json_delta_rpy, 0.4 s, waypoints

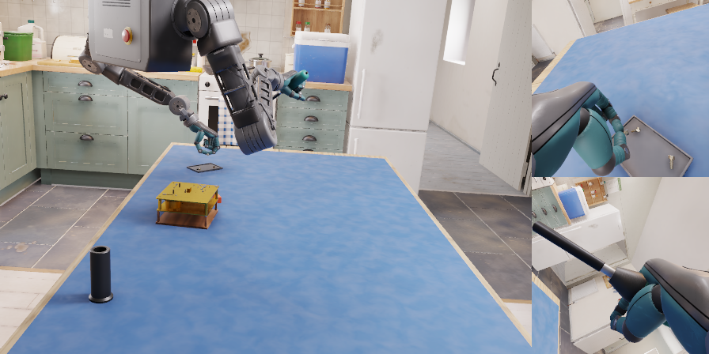R 574 -121 311, 74 -32 -59, 67 46 59, 0, tips 14 33 123, 19 39 121, 6 42 77, -10 38 74. L 399 181 44, -15 -26 -95, -88 47 1, 0, tips 18 -38 106, 20 -52 108, 7 -44 63, -10 -43 56. Base. Camera -886 -1396 567, 69 67 -28, 71 -70 6

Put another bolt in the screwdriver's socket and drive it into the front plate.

{"right": {"position": {"x": 11.1, "y": 45.4, "z": -13.2}, "rotation": {"roll": -1.1, "pitch": 3.4, "yaw": -3.3}, "thumb": {"thumb_x": 16.3, "thumb_y": 37.3, "thumb_z": -19.2}, "index": {"index_x": 6.0, "index_y": -23.8, "index_z": -16.9}, "middle": {"middle_x": 0.3, "middle_y": 0.6, "middle_z": -4.9}, "ring": {"ring_x": -0.1, "ring_y": 2.3, "ring_z": -8.0}}, "left": {"position": {"x": 29.2, "y": -12.7, "z": 53.8}, "rotation": {"roll": -2.5, "pitch": 10.1, "yaw": 6.2}, "thumb": {"thumb_x": 0.1, "thumb_y": -3.6, "thumb_z": -1.6}, "index": {"index_x": 0.6, "index_y": 4.0, "index_z": -2.4}, "middle": {"middle_x": 0.0, "middle_y": 0.0, "middle_z": -0.1}, "ring": {"ring_x": 0.0, "ring_y": 0.7, "ring_z": 0.5}}, "base": {"forward": 0.1, "left": 0.0, "turn_left": 0.0}}
